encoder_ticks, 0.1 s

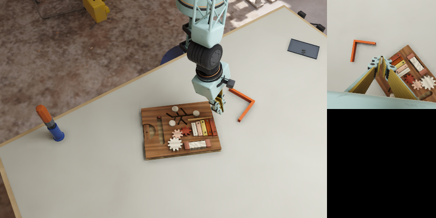R joints 40 58 104 38 26 -95, 660 -402 110, 14 24 -96, 34 -92 -18, 6. Torso joints 295. Base. Camera 1098 -937 1103, -47 29 -83, 54 84 -1
2499,2708,3233,2485,2349,967,6,295,0,0,2048

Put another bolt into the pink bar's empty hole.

2517,2716,3201,2427,2323,924,0,295,0,0,2048
